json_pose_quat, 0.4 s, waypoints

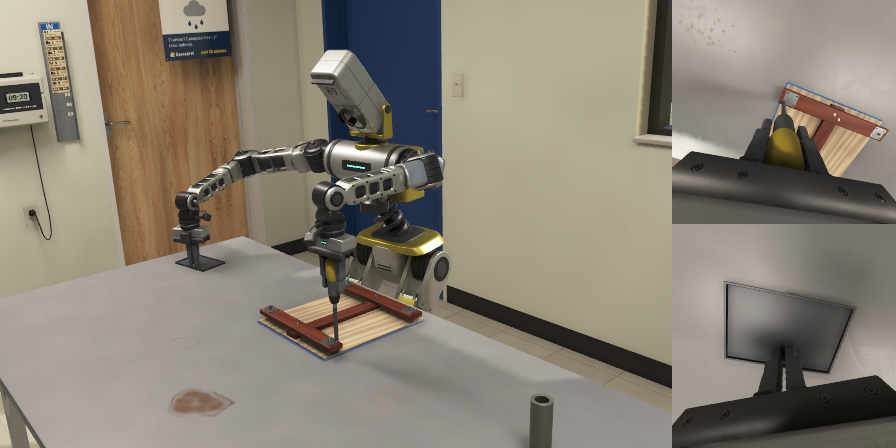R 419 -466 775, 0 0 -100, -46 89 0, 6. L 574 344 940, 1 0 -100, 0 -100 0, 34. Base. Camera 1623 1410 1529, -68 -68 -29, -70 72 -5
{"right": {"position": [0.419, -0.466, 0.775], "rotation": [0.001, -0.236, 0.972, 0.002], "gripper": 0.006}, "left": {"position": [0.574, 0.344, 0.940], "rotation": [0.000, -1.000, 0.000, -0.003], "gripper": 0.034}, "base": [0.000, 0.000, 0.000]}

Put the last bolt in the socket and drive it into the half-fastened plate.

{"right": {"position": [0.420, -0.466, 0.775], "rotation": [0.001, -0.237, 0.972, 0.001], "gripper": 0.007}, "left": {"position": [0.574, 0.346, 0.938], "rotation": [-0.001, -1.000, 0.002, -0.003], "gripper": 0.000}, "base": [0.000, 0.000, -0.001]}
